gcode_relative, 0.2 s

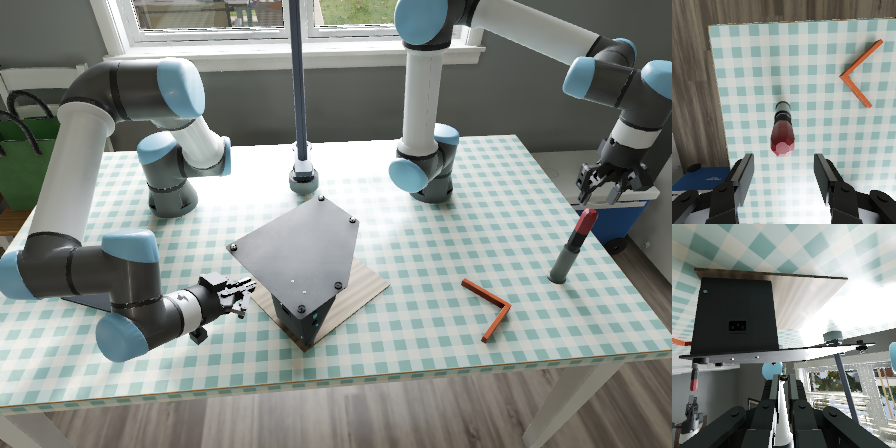R 585 -139 948, -69 56 -46, -66 -74 10, 8. L 469 661 1040, -1 0 -100, -4 -100 0, 60. Camera 1165 -8 1638, -74 7 -67, 9 100 1

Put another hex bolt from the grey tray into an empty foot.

T1 G91 G1 X18.6 Y42.8 Z11.5 A5.6 B3.3 C1.1 S5.5
